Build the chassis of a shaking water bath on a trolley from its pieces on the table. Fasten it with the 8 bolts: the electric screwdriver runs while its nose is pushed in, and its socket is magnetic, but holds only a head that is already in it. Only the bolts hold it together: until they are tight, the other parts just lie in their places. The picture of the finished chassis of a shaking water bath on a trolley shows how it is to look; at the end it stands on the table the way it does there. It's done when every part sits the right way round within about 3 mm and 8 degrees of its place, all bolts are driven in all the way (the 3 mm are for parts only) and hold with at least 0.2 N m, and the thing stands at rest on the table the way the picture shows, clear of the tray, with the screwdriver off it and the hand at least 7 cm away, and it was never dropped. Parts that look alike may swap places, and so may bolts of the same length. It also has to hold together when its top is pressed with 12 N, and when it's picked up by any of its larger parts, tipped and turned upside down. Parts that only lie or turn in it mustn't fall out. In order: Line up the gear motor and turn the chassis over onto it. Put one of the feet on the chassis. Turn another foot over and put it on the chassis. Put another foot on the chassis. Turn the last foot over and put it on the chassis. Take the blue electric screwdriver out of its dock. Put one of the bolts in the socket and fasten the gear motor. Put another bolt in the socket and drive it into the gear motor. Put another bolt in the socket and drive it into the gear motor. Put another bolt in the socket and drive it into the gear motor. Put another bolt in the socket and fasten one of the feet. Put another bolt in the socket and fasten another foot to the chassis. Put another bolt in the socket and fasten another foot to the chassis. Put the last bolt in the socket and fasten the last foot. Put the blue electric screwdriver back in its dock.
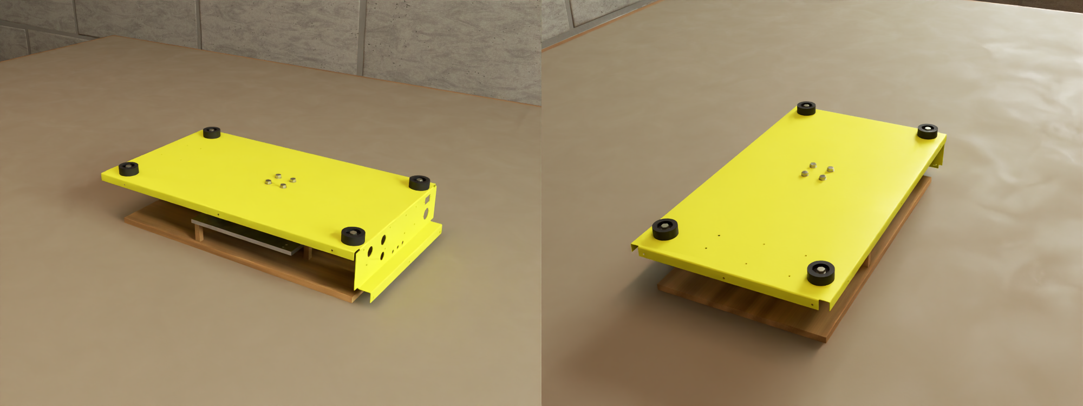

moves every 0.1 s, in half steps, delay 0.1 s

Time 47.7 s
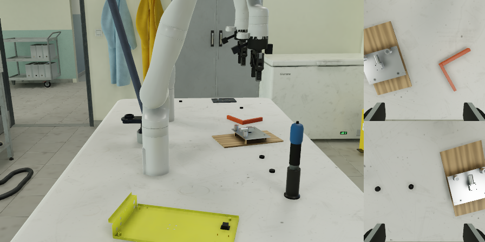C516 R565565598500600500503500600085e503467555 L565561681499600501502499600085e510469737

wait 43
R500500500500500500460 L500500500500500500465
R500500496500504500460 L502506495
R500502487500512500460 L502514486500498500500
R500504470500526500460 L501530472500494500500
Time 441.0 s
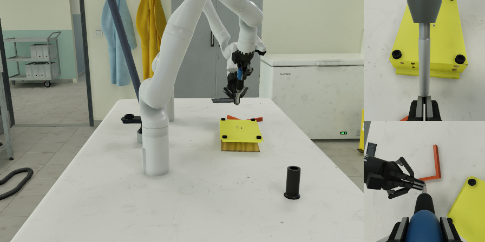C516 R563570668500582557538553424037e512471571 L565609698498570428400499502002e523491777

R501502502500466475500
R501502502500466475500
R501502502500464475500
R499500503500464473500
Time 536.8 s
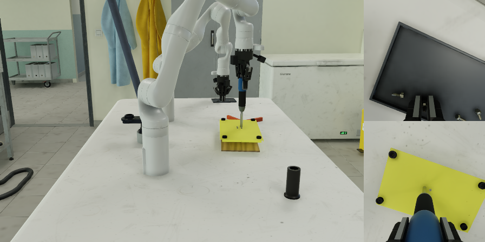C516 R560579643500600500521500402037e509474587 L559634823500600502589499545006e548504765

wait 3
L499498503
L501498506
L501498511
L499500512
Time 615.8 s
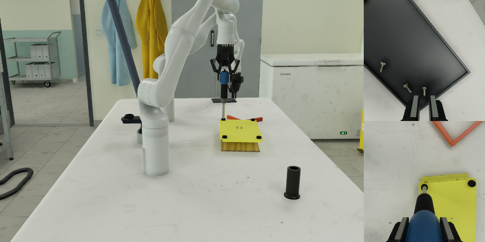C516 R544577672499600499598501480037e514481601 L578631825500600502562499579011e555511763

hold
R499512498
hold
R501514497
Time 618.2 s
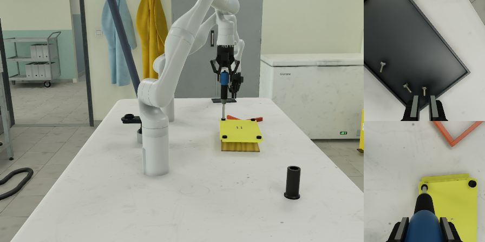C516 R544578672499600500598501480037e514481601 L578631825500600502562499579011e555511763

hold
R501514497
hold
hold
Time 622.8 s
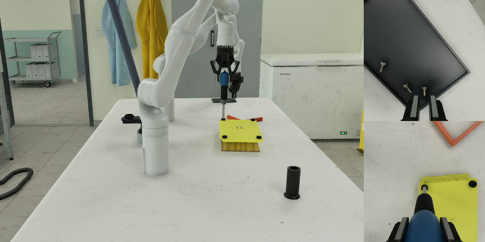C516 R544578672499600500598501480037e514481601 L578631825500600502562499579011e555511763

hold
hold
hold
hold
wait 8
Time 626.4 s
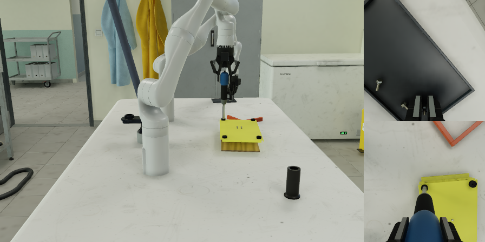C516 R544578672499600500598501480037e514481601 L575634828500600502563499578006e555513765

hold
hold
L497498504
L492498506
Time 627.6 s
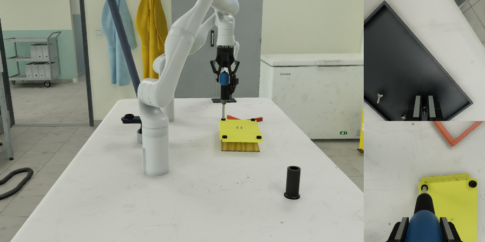C516 R544578672499600500598501480037e514481601 L571634830500600502562499578006e553513768

hold
hold
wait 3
L500496500
L500492500500500500497
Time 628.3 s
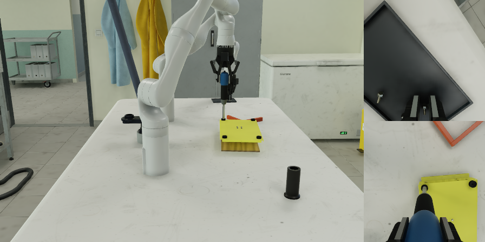C516 R544578672499600500598501480037e514481601 L571634830500600502562499578011e553513768

L504486498500500500505
L506482495
L511480492
L513484491
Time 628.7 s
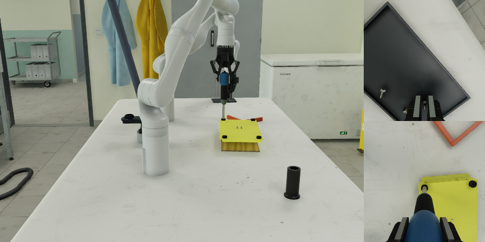C516 R544578672499600500598501480037e514481601 L572631830500600502563499578006e553511766

L513492491
L511500492
L508504494
L503508496
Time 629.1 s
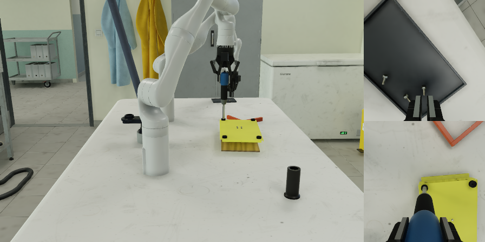C516 R544578672499600500598501480037e514481601 L575630828500600502562499578006e554511764

hold
hold
hold
hold
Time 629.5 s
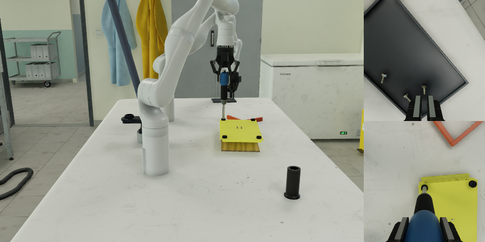C516 R544578672499600500598501480037e514481601 L575630828500600502562499578006e554512764

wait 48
L500502500
L500504500
L500508500
L500514500
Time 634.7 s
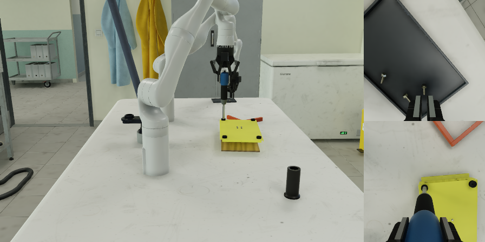C516 R544578672499600500598501480037e514481601 L575631828499600502563499578006e554512765

L500516500
L500512500
L499506503
L496504502
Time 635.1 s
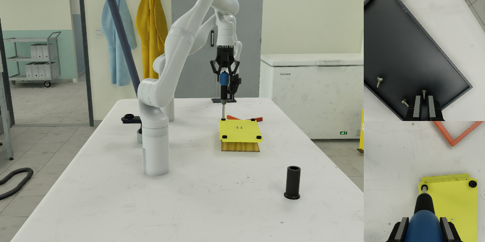C516 R544578672499600500598501480037e514481601 L575634828500600502563499578006e555513765

L495504503
L495504503
L496504502
L497504499
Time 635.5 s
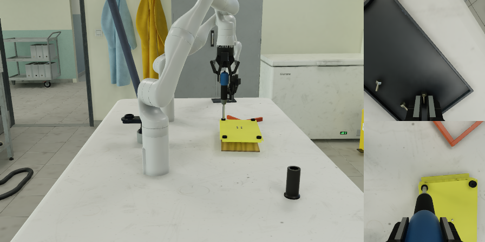C516 R544578672499600500598501480037e514481601 L574634828500600502562499578006e554513766

L499504498
hold
L499504498500500500495
hold
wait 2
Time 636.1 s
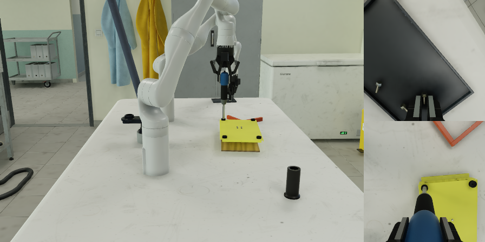C516 R544578672499600500598501480037e514481601 L574634828500600502562499578002e554513766

hold
L498502501
L499494498500502500500
L497482495498506501500
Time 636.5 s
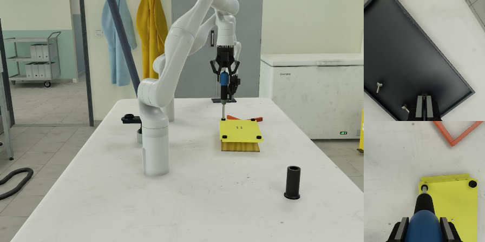C516 R544578672499600500598501480037e514481601 L574634828500600501563499578002e554513766

L500472482498514501500
L500470462496530500500
R501516497 L499480437491544500500
L497486425488554499500
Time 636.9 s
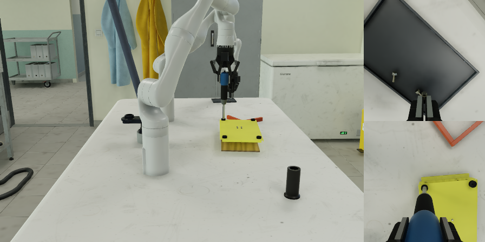C516 R544578672499600500598501480037e514481601 L573629820500600498578502563002e551506763

L495490417487558498500
L494490415489560497500
L494490415488560495500
L494490415487560493500
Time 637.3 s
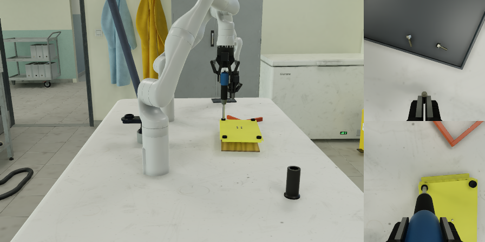C516 R544578672499600500598501480037e514481601 L572627803499599490597503522002e546498758

L493490418487560493500
L497490416486558491500
L497492416485558490500
L497492420487558489500
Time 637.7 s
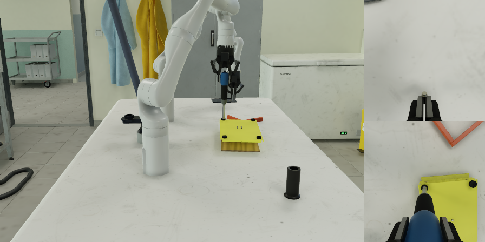C516 R544578672499600500598501480037e514481601 L571625785499598480597496477002e540492756

L499492424486558487500
L499492421485558485500
L496494419485558485500
L498492418487558484500
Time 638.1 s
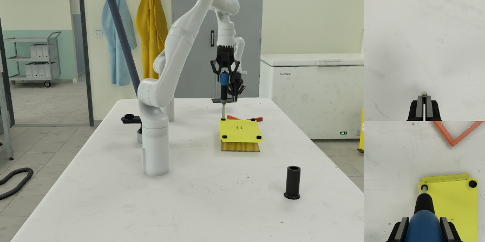C516 R544578672499600500598501480037e514481601 L571624769499596471577483439002e535488756

L496490419486556482500
L494488415485556481500
L494488415486556478500
L497492416486554478500
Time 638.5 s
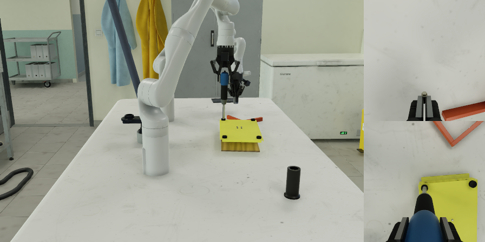C516 R544578672499600500598501480037e514481601 L570622751498593463541467415002e531485756

L499494420486554478500
L498494418485554476500
L498492418484554474500
L497492420484552474500
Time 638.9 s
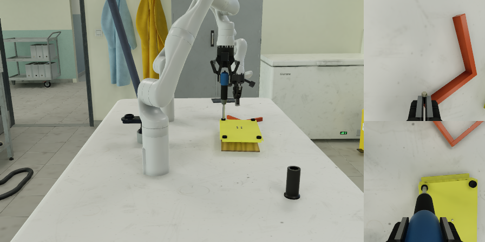C516 R544578672499600500598501480037e514481601 L571620733497589454497454411002e529484758

L498492422483552473500
L494492420484552470500
L495490421484550470500
L498490422484550470500e505510513
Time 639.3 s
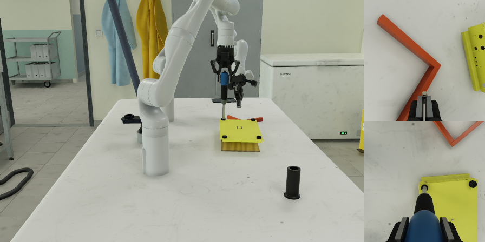C516 R544578672499600500598501480037e514481601 L570618715496584446453451427002e529485761

L500490423485550467500
L496492419485550467500
L494494415484548465500
L496494414483546464500
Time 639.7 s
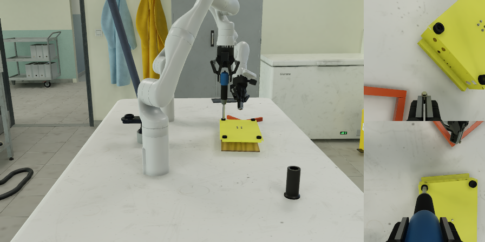C516 R544578672499600500598501480037e514481601 L570616697494579439419460457002e532489764

R499514498 L496492414483546464500
L497490416485546463500
L497488420485544463500
L496492428484540465500
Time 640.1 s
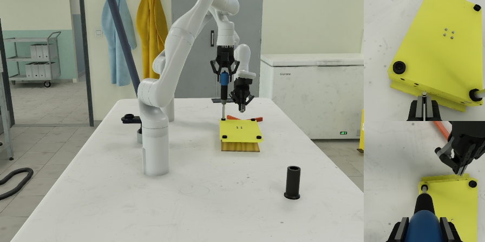C516 R544578672499600500598501480037e514481601 L569614678493573433402483492002e537496768

L496502441486532469500
L497518459492520480500
L498526479494510489500
L499528494
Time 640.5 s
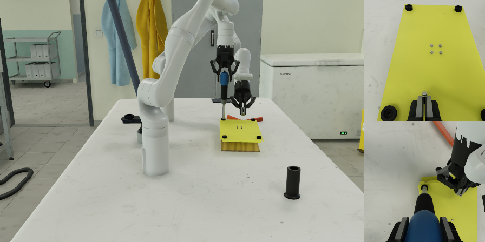C516 R544578672499600500598501480037e514481601 L568616668492570429401499510002e544504772

L500524500
L499518503
L499516503502500499500
L500514500
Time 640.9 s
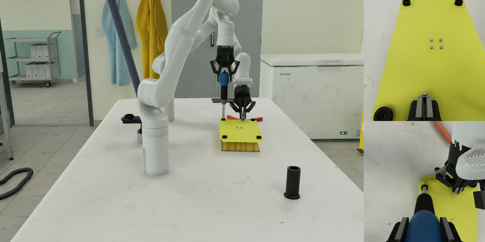C516 R544578672499600500598501480037e514481601 L568620668492569428401500510002e546508773

L500518500
L500520500
L498522501
hold
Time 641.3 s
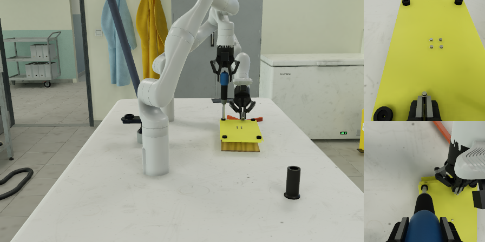C516 R544578672499600500598501480037e514481601 L568620668492569428401500511002e546509774

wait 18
R501512497
R501508497
R502502499
R502496499
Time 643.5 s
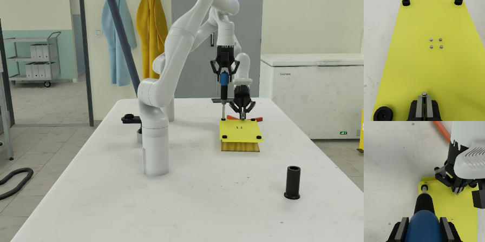C516 R544578672499600500598501480037e514481601 L568620668493569428401500511002e546509774

R502492499 L498518501
R499486498 L499512503
R501476497 L500500504
R501466497499500498500 L501484511
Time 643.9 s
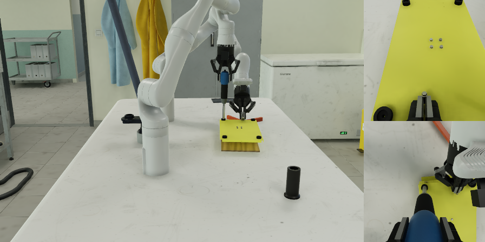C516 R544576672499600500598501480037e514481601 L568620668492569428401500511002e546508773

R507468496506500499500 L499472523
R514470493513500500500 L497468538500496500500
R527472486522502500500 L493476551
R530476484527502500500 L493482560500496500500e451480532
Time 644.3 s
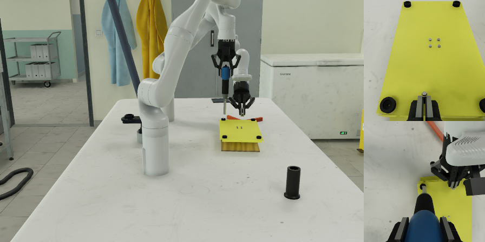C516 R546570671500600506598501480037e512477593 L568615674494570429400500508002e538502777

R533478481530500500500 L492484567500494500500
R532478479530500500500 L491484573499494503500
R533480476530500500500 L492486567499496503500
R531478477531500499500 L494490557500496500500
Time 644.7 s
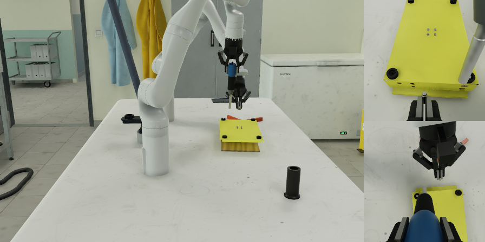C516 R553566666500596528598506480037e510472578 L566611689496570428400499504002e526499785

R530480475531500499500 L497494542
R528480476527500500500 L499496528500498500500
R528482481524500499500 L500498513
R525486487522500500500
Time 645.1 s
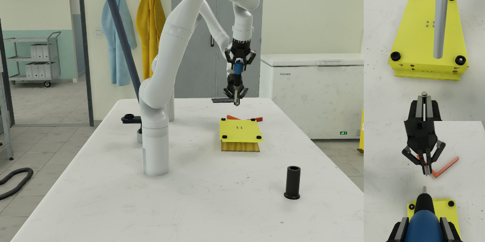C516 R559562661501588548598509482037e508469566 L565610697498570428400500502002e520498788

R518494491516500501500
R510498497509500500500
R503502501
R501502502 L500500500
